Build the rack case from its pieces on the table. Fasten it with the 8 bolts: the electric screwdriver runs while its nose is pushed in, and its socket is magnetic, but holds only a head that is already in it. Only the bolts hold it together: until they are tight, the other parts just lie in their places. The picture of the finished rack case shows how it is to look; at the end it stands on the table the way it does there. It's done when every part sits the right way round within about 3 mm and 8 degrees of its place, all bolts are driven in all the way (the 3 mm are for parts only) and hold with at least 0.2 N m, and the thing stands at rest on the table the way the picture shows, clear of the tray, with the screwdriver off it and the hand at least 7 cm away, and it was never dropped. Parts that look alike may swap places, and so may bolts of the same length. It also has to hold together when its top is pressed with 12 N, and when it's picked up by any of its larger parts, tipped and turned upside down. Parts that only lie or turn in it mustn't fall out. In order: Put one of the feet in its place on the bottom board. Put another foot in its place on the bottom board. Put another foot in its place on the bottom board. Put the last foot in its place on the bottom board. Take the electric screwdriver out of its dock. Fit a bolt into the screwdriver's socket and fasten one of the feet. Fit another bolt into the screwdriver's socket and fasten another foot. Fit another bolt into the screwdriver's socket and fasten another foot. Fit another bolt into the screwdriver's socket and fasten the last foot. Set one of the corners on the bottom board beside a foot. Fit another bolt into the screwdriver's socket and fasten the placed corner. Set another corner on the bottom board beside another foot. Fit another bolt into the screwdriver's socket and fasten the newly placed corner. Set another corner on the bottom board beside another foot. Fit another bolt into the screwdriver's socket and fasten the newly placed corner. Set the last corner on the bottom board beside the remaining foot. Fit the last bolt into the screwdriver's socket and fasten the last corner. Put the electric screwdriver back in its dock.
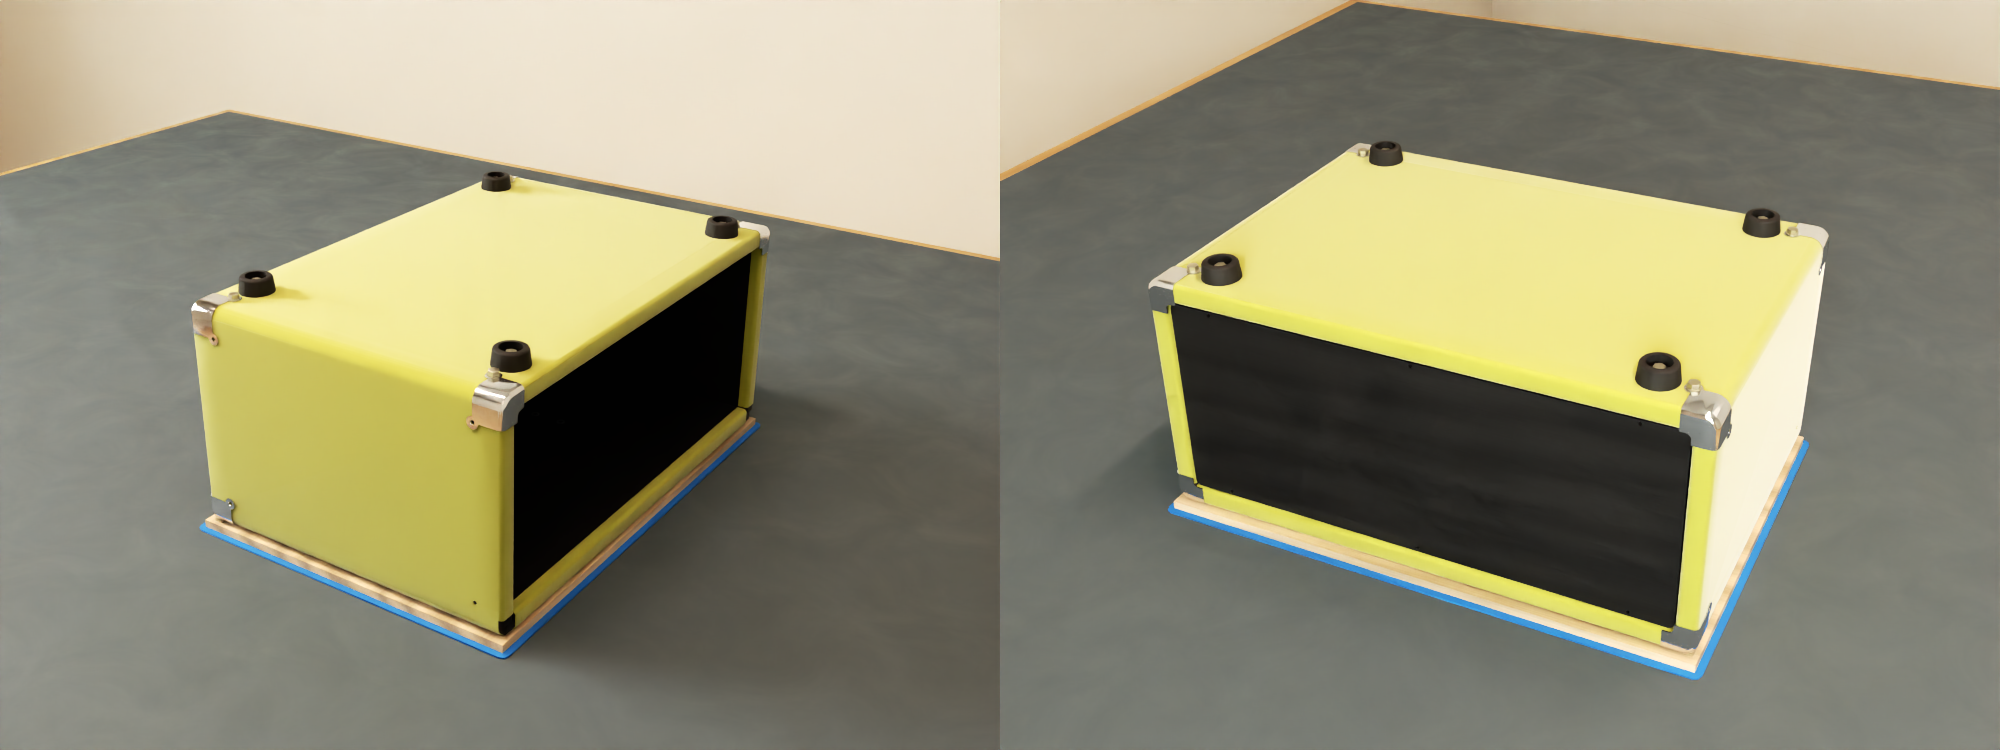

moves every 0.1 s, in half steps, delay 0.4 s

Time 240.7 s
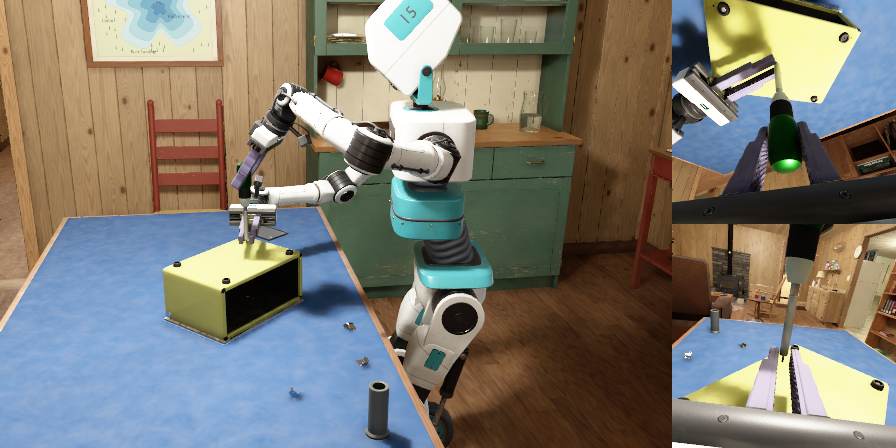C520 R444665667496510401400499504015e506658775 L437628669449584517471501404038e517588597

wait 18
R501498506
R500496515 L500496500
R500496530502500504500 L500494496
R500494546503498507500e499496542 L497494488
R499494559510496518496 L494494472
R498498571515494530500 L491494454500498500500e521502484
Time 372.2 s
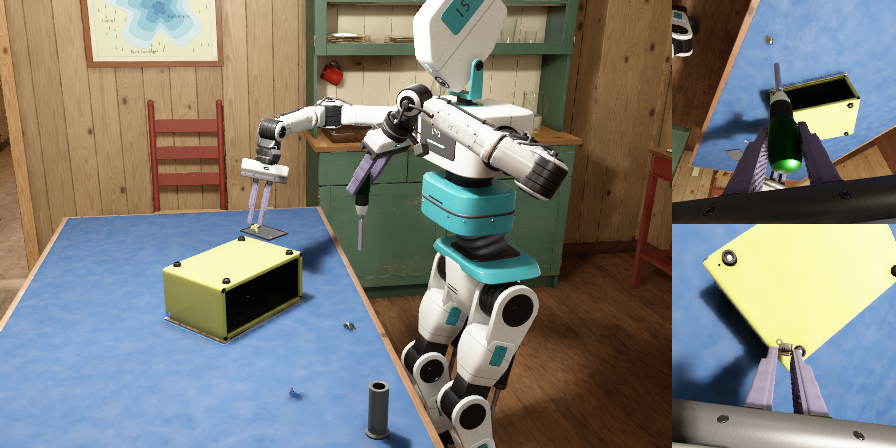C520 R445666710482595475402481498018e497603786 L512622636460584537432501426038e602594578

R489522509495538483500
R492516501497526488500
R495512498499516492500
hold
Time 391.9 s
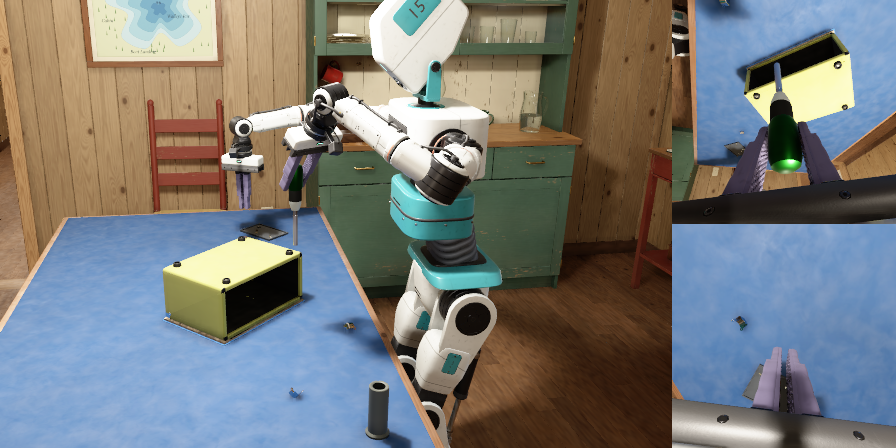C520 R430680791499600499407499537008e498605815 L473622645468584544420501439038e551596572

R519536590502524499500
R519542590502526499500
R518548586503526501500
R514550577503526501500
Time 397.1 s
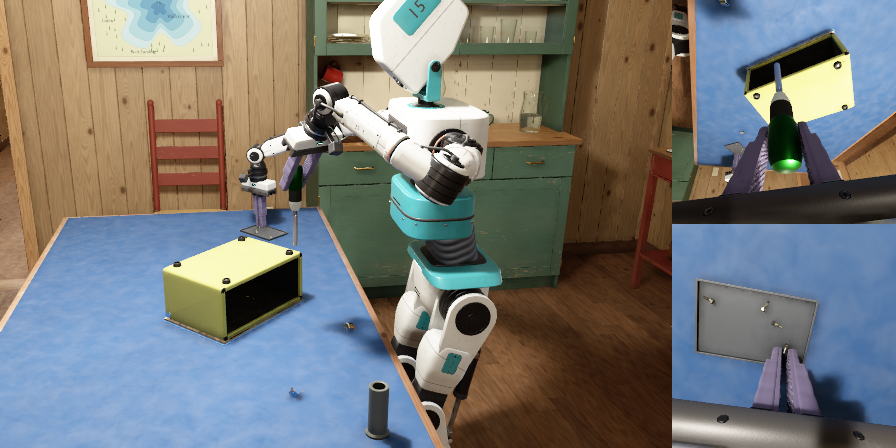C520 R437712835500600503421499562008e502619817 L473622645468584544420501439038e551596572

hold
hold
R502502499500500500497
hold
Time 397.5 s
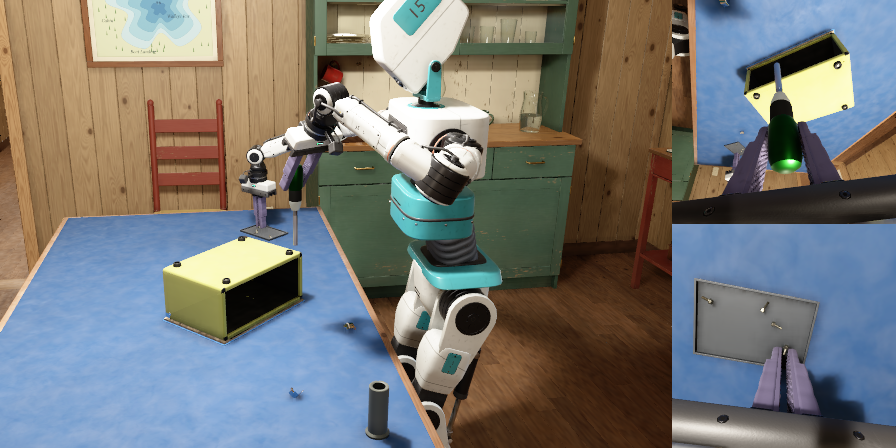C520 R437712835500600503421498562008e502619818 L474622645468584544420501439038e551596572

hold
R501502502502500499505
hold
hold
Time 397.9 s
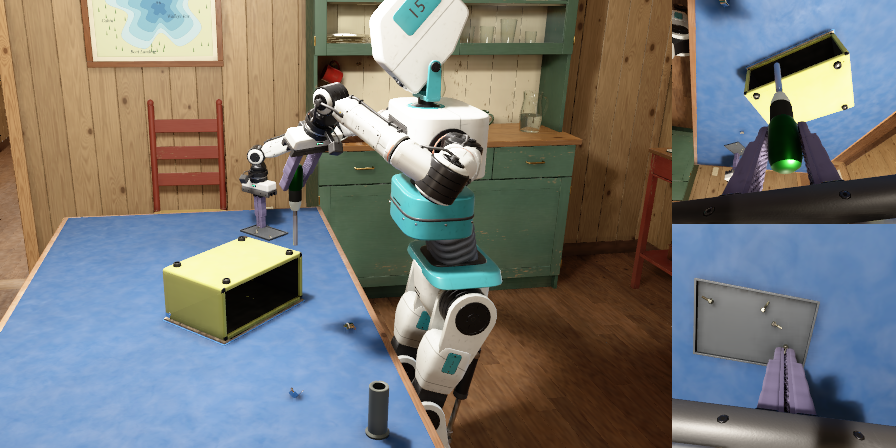C520 R437712835499600503422498562002e502619818 L474622645468584544420501439038e551596572

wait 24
R500502500
R500496500 L492498508
R499488498 L486496519
R500478489496500502500 L476494534
R500470474492500501500 L464490548
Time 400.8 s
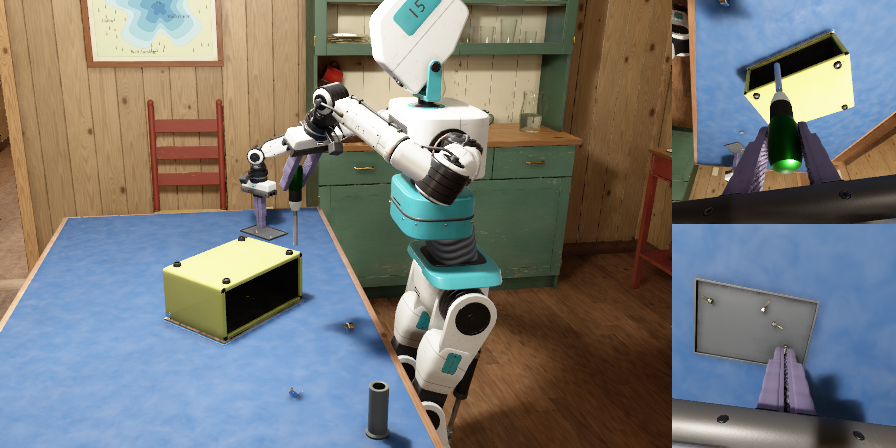C520 R437712835500600503421498562002e502619818 L474622645468584544420501439038e551596572

R497464453488498503500 L453488562
R496462430485496505500 L445486570
R496462415480496509500 L445484574
R494464405476496510500 L445482574e432474554
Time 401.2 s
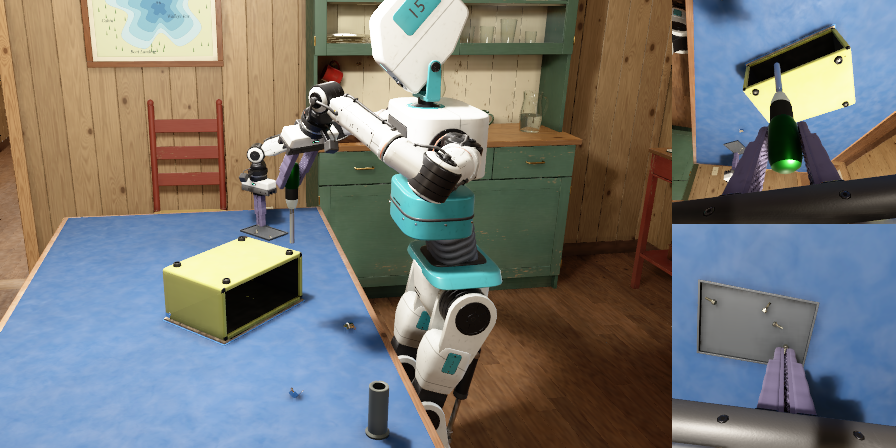C520 R438709834499600502421498562002e504616821 L469621650468584544420501440038e543594575

R494464400475496508500 L443482575
R493464398474494509500 L440482574
R496466399472494512500 L440484574
R498466399472496512500e514492512 L442484573
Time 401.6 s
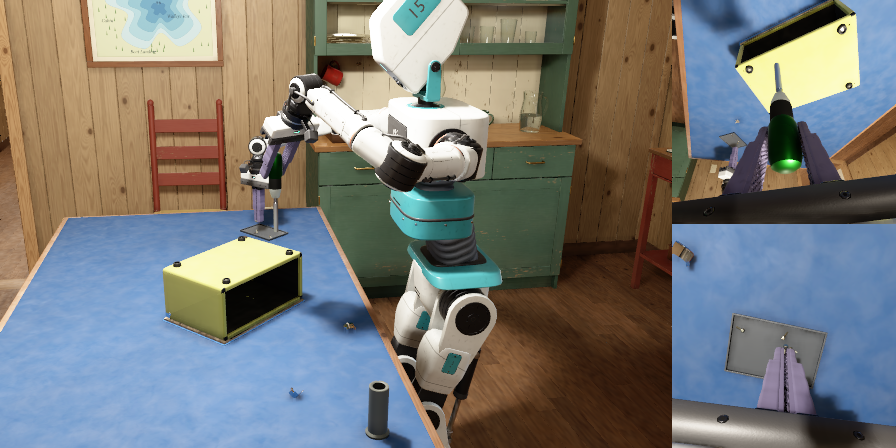C520 R437701818494599490420501560002e509613825 L458618666468584544420501440038e527590586

R496464399472494512500 L442486573e454478574
R494462400472494512500 L441488571
R495462402472494512500 L442496568
R496462399471496515500 L444506568
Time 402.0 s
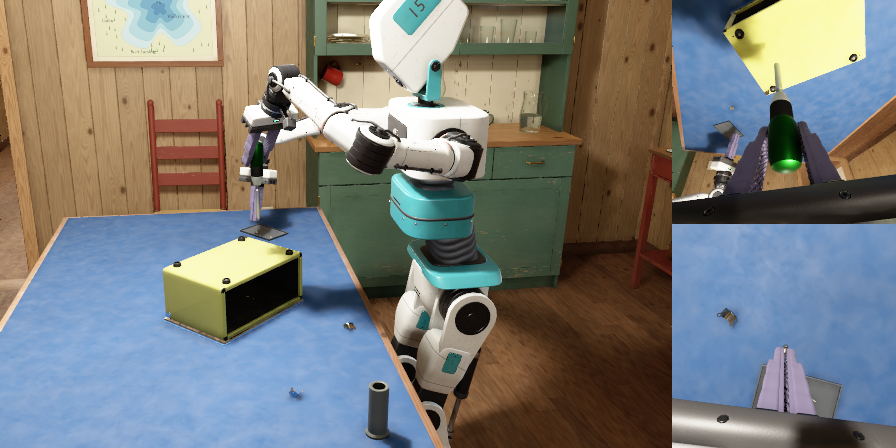C520 R435693796487595471417506556002e513611828 L445615682469584544420502440038e513585601

R496460399471496515500 L451514558501498502500
R494458400472494516500 L462518547
R495460398470494517500 L474518531
R495460398470496517500 L486516517
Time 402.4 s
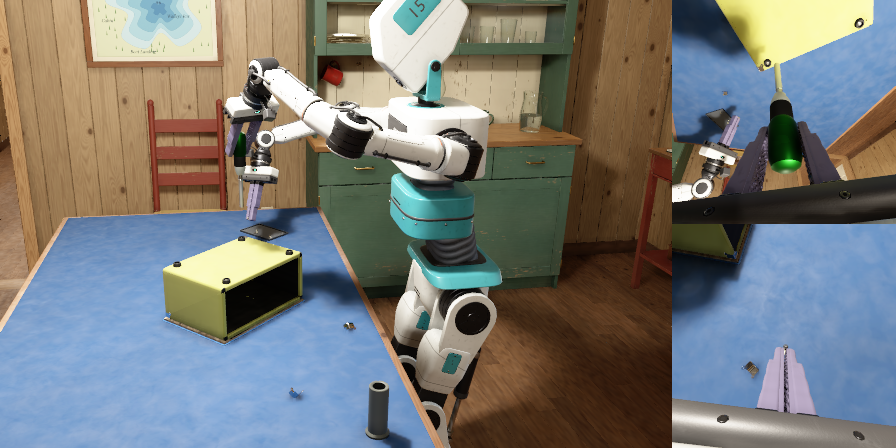C520 R434685774480585452414508551002e514611829 L432614698469584544420502440038e504583619

R496460399469496518500 L493510505
R496460399469496518500e489518490
R494464400469496518500 Le503492501
R492464401468496521500
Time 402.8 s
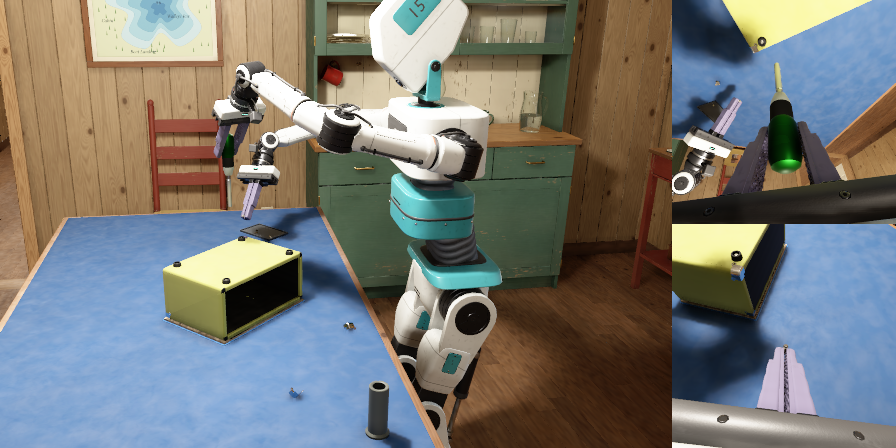C520 R433677752472570434412508546002e513614828 L424618707468584544421501439038e501584628

R492468401466496521500
R491472399466498521500 L500498500
R489482409468498521500
R490490426471500519500
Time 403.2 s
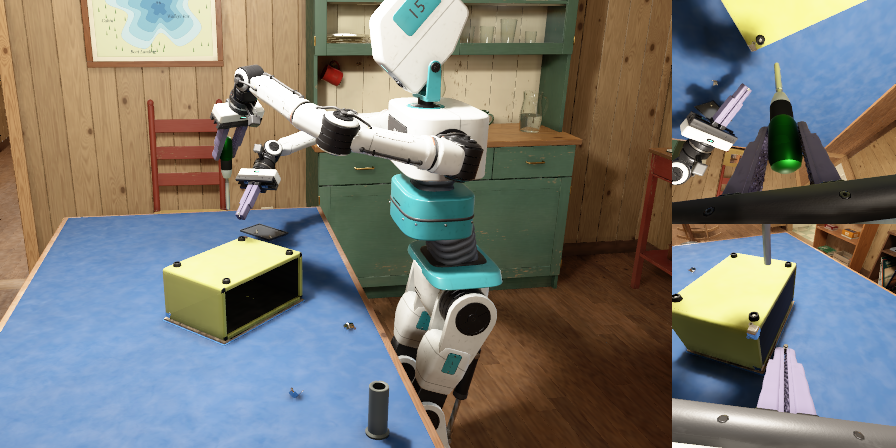C520 R432669729467548419409506541002e510621825 L424619708468584544421501439038e501584628

R490496448478500514500
R495500467485500511500e510556463
R497500484
hold
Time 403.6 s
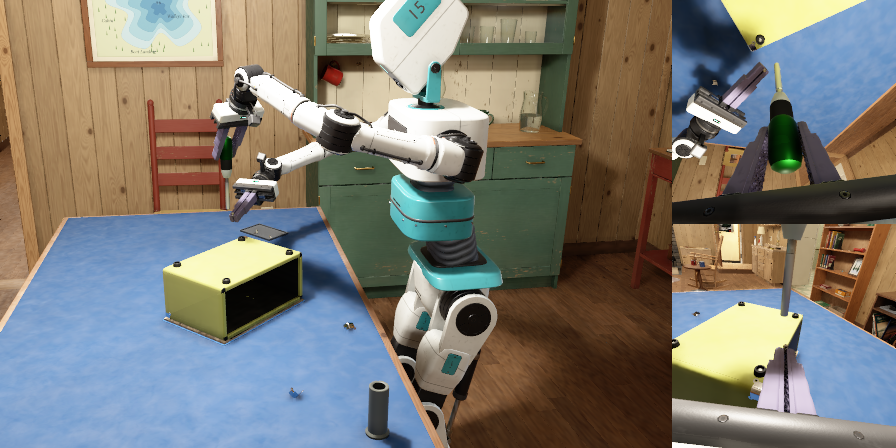C520 R429664709463521409408502538002e508637815 L424619708468584544421501439038e501584628

hold
hold
hold
hold
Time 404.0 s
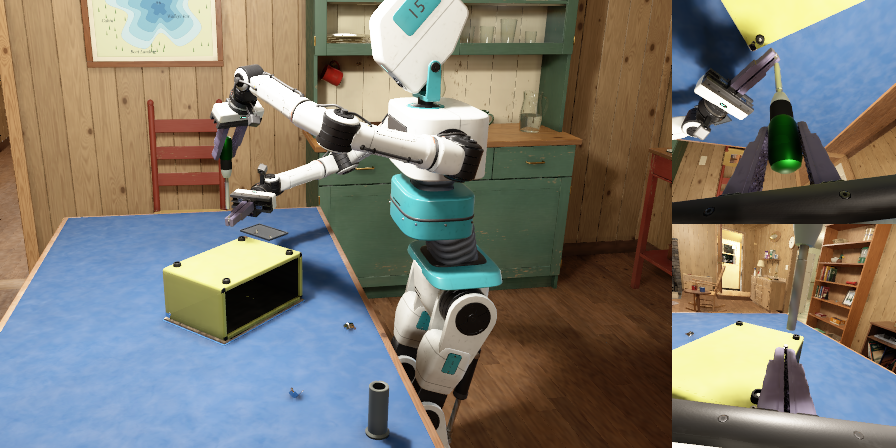C520 R428664702462510408408499538002e509645810 L424619708468584544421501439038e501584628

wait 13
L502506499
L502514499
L501520497
L501522497
L502518499
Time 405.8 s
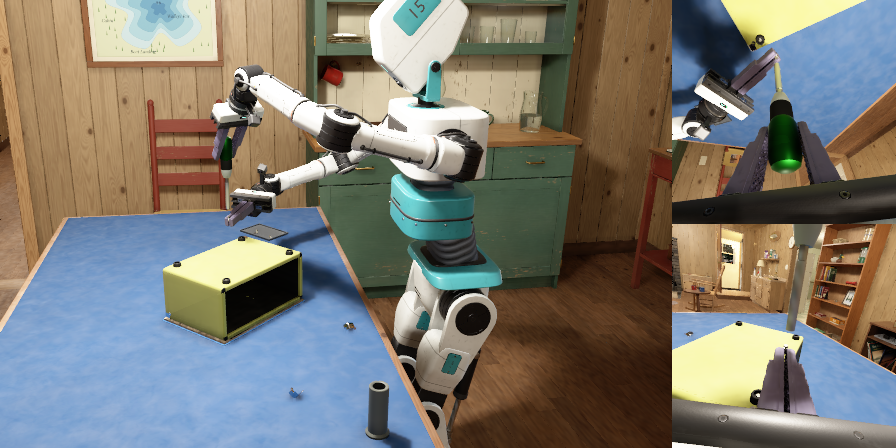C520 R428664702462511408407500538002e509644810 L424620708467584544421501439038e501584628

L500512500
L500508500
L502510499
R500494500498500501500 L501512497
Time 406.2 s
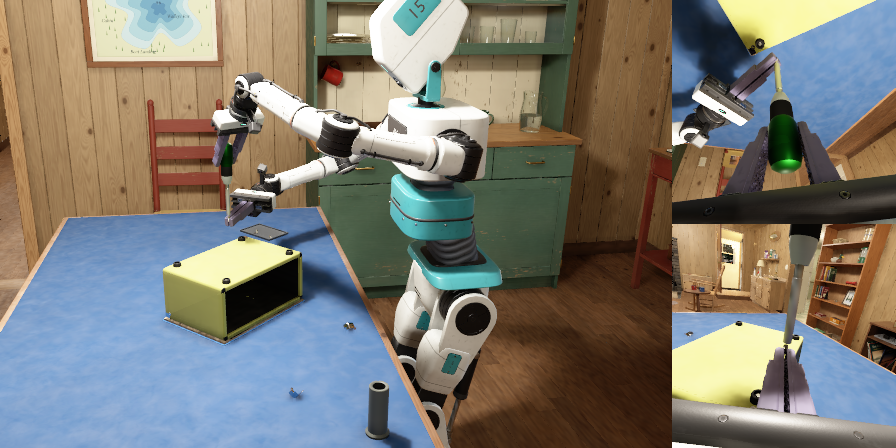C520 R428664702462511408407500538002e509644810 L424625707467584544421501439038e501587626

L499514498
R500492500496500502505 L500514500
hold
L502510499497500499500
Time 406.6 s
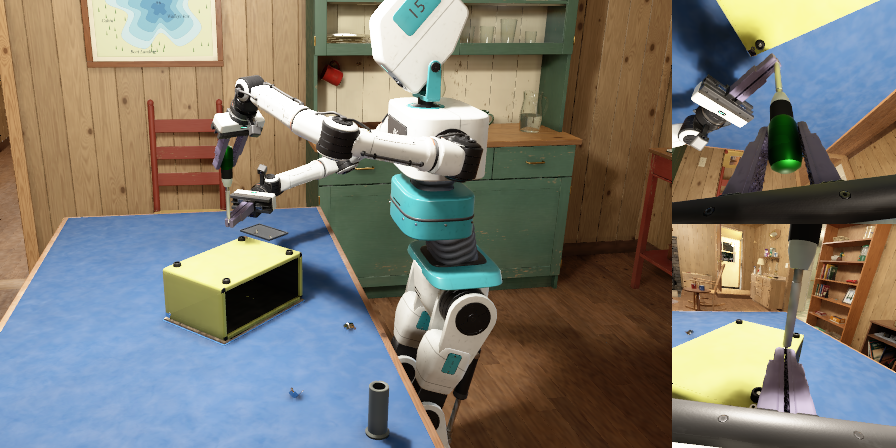C520 R428665702462512408408500538002e509644810 L424626707467584544421501439038e501588626

R499492498498500501500
hold
hold
hold
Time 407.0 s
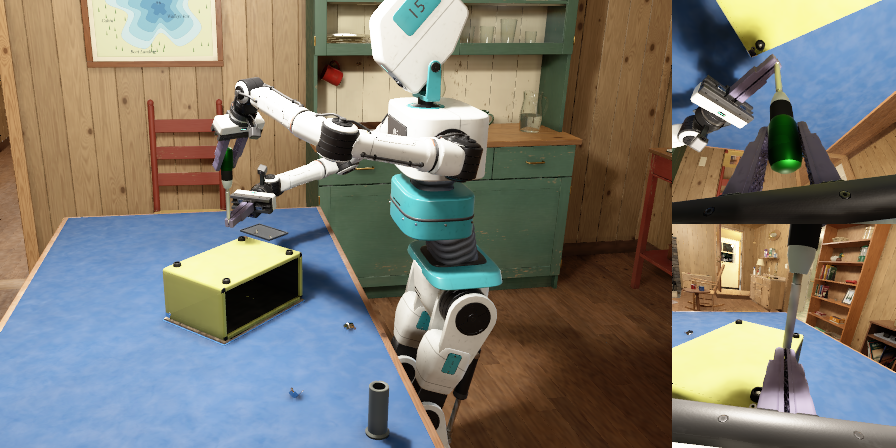C520 R428665702462511408408500538002e509645810 L424627708468584544421502439038e501588626

R502496499
hold
hold
hold
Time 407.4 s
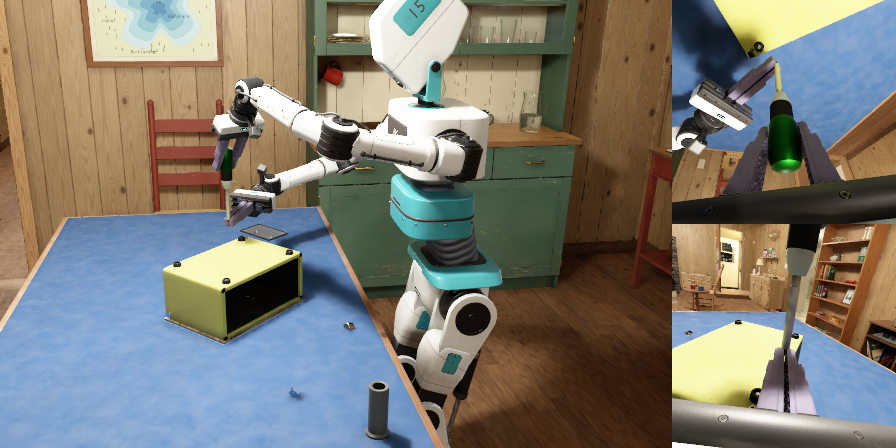C520 R428665702462511408408500538003e509644810 L424627707467584543421501439038e501588626

hold
hold
hold
hold
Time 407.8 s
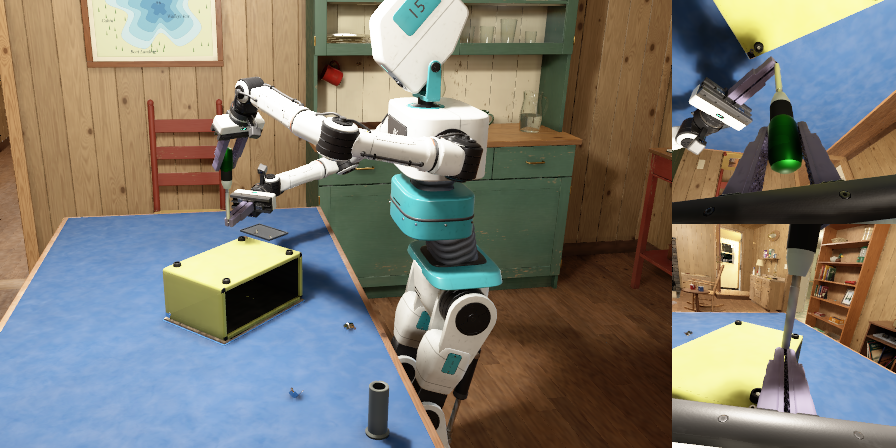C520 R428665702462511408408500538002e509644810 L424627707467584543421500439038e501588626

R502496499498500501514
R501496497
hold
hold
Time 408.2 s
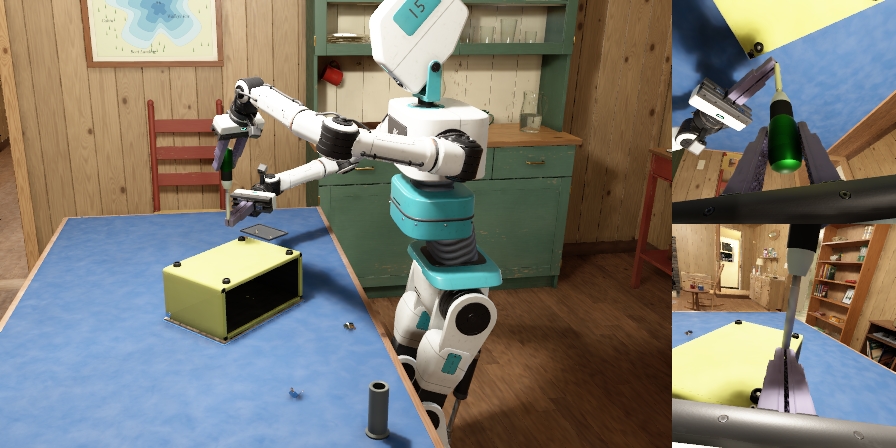C520 R428665702462511408408500538002e509644810 L424627707467584543421500439038e501588626

hold
hold
hold
hold
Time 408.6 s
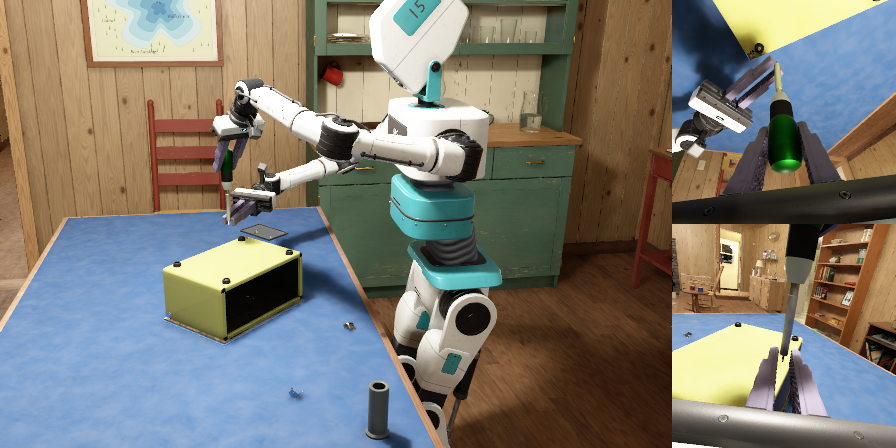C520 R428664702462510408408500539016e509644810 L424628707468584543421501439038e501588626

hold
hold
hold
hold
hold
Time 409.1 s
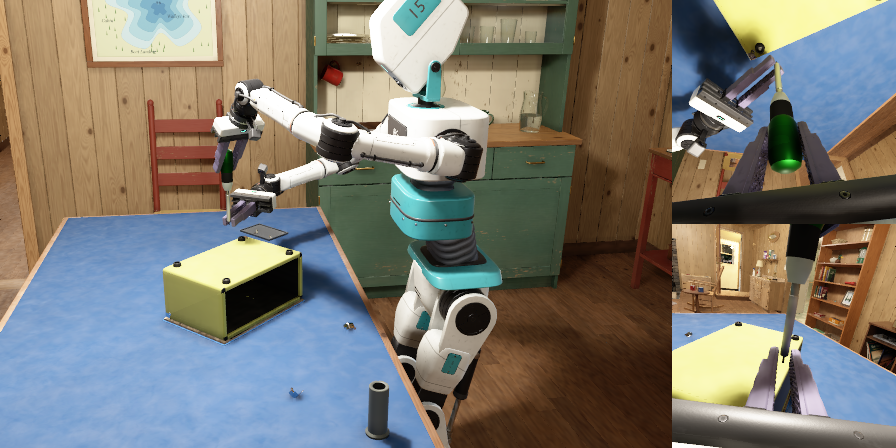C520 R428664702462510408408500538016e509645810 L424628707468584543421501439038e501588626

hold
hold
hold
hold
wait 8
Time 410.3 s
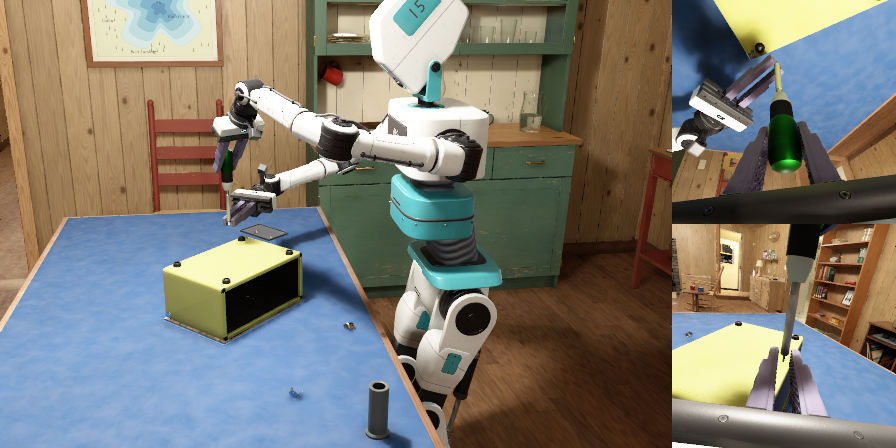C520 R428664702462511408408500538016e509645810 L424628707468584543421501439038e501588626

hold
hold
hold
hold
hold
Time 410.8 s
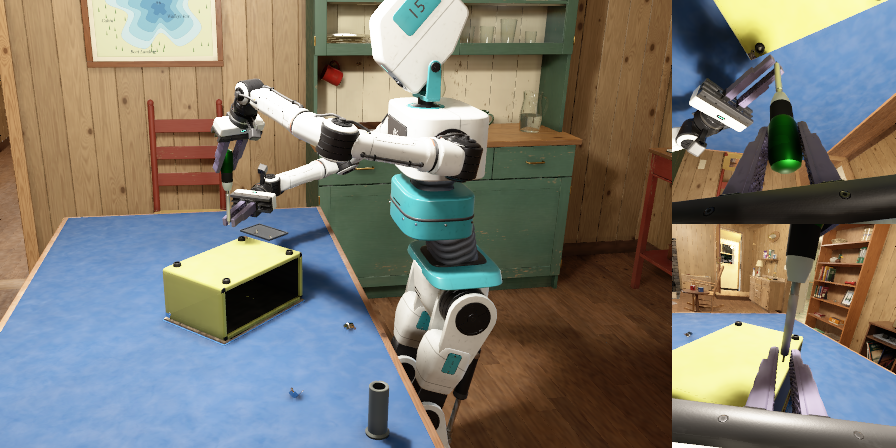C520 R428664702462511408408500538016e509645810 L424628707468584543421501439038e501588626

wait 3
R502500504
R506498513
R511498526e519504514 L502496499
R516502543506500499500 L506496504500502500500
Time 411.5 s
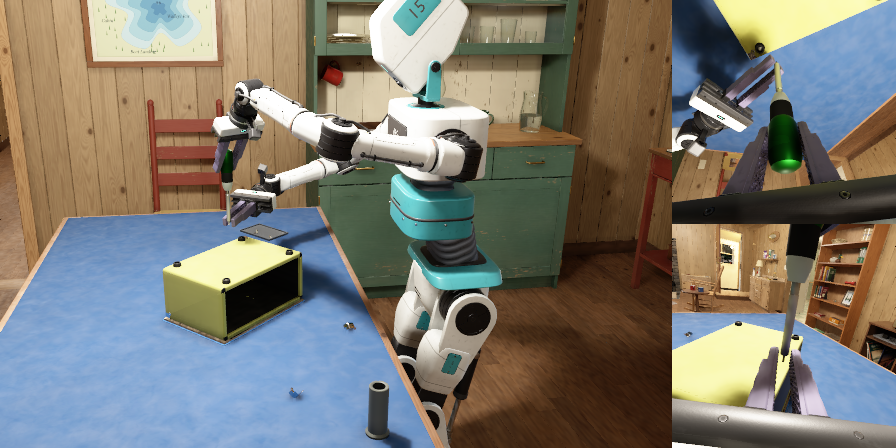C520 R428664702462511408408500538016e509645810 L424628707468584543421501439038e501588626

R521510558516500497528 L515500509500504500500
R525520572528500494500 L527508517500510500500
R529528577541498493500 L536514522500514500500
R530538579552496490500 L538520523500516500500
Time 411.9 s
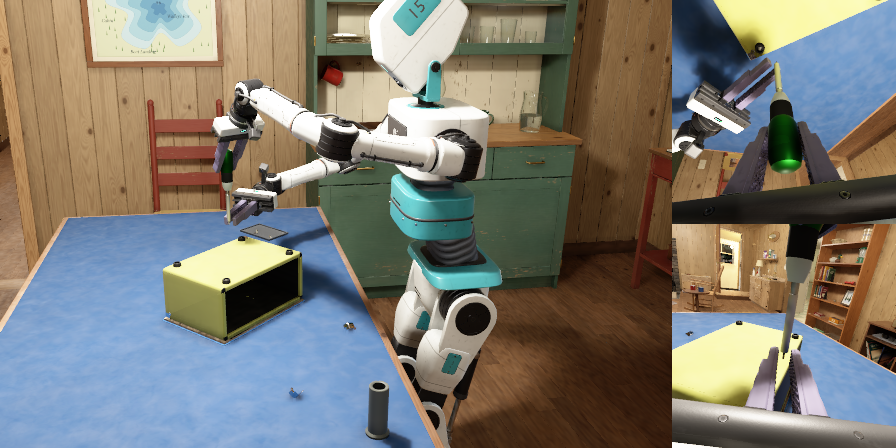C520 R430664706462511408408500538016e513644814 L424628707468584543421501439038e501588626

R527544582558496488500e501418532 L534524522500514500500
R528546584562496486500 L524522516500512500500
R527546582563496486500 L513514510
R527542582565496485500 L506504504
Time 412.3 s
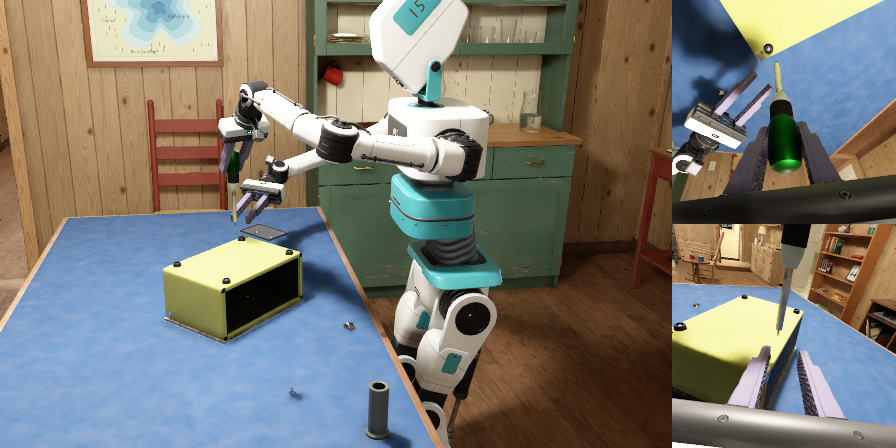C520 R436669722463535414407494537044e515626826 L430630711471584546416501446038e501591624

R526542580565494483500 L502500499500502500500
R524542577564492481500
R525542572564490481500
R525544568563490479500
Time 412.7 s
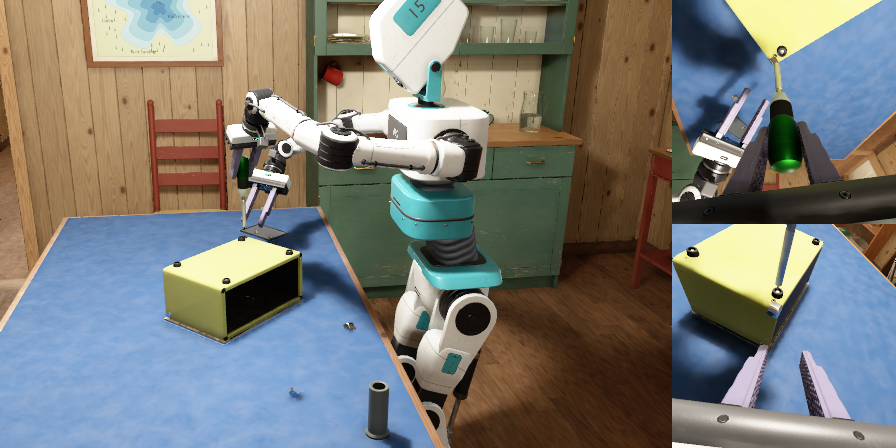C520 R442678741470573439406487530044e514615828 L435635715474584547412501452038e501593623

R524546560560492478500
R518544547552492480500
R514536533542492482500
R511526519529494487500
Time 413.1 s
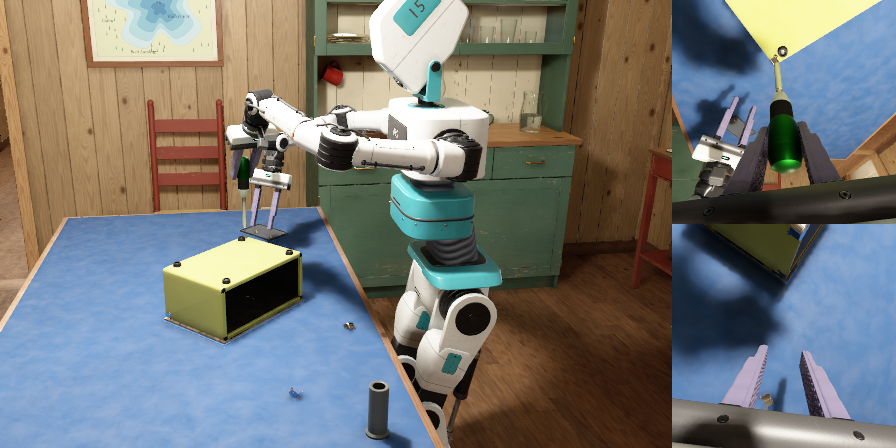C520 R447686757484596479402488518044e505614822 L435635714475584548412501452038e501593623

R507518510519498494500
hold
hold
hold
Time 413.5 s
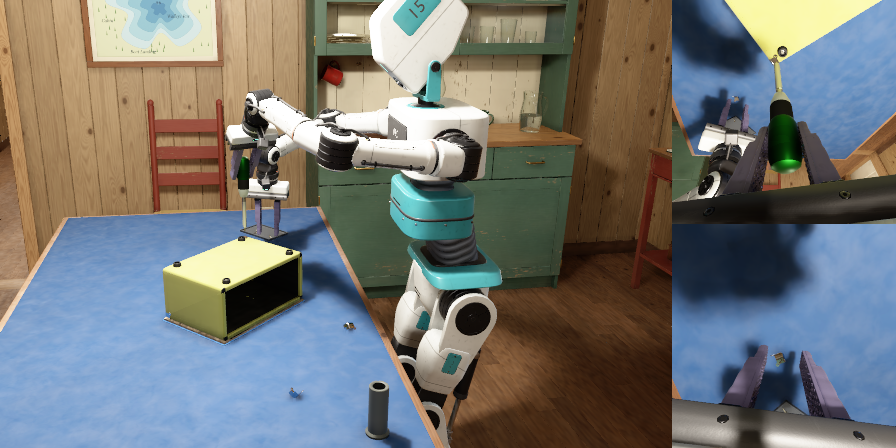C520 R450695767498599514401496510044e495616811 L435635714475584548412501452038e501593623

hold
hold
hold
hold
hold
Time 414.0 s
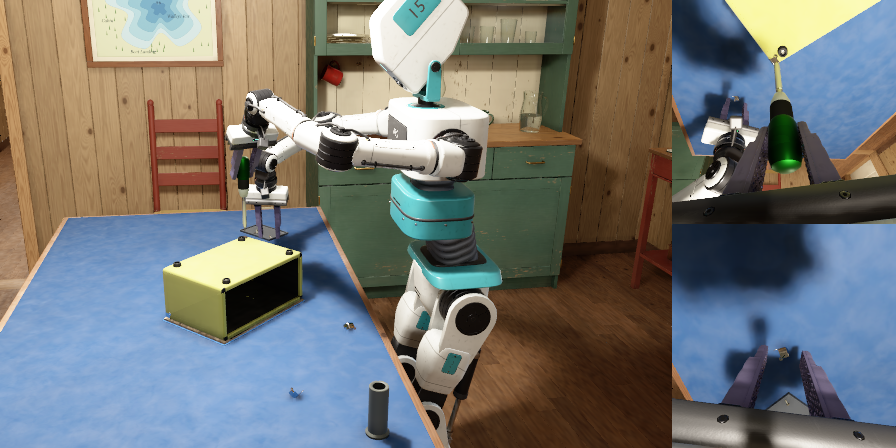C520 R450696768499598520400497509044e494616809 L435635714475584548412501452038e501593623

hold
hold
hold
hold
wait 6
